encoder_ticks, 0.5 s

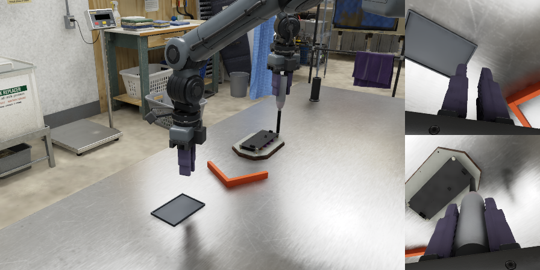R joints 94 20 -121 125 -63 -13 70, 306 -92 184, 0 0 -100, -86 -52 0, 31. L joints 79 33 -116 65 -57 4 -68, 551 312 85, 0 0 -100, -22 -97 0, 16. Torso joints 512. Base. Camera 399 1101 513, 13 -91 -39, -99 -14 0
3119,2271,669,3465,1334,1904,2839,31,2944,2428,732,2789,1399,2095,1275,16,512,0,0,2048

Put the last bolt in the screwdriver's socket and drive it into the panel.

3112,2274,664,3462,1342,1894,2832,0,2945,2430,732,2791,1399,2095,1275,16,512,0,0,2048
